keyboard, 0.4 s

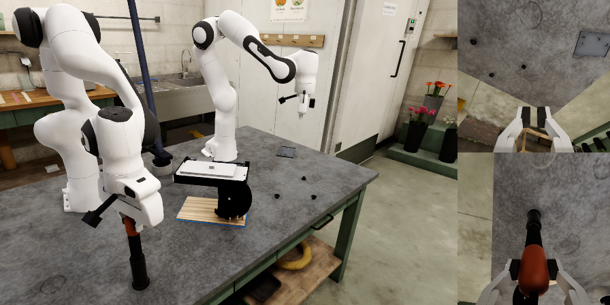R -235 440 549, 0 100 -2, -83 1 56, 34. L 339 349 1216, 0 100 0, 25 0 97, 9. Camera 649, 1 41 91, 100 -2 0

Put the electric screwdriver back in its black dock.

R> f2 z16
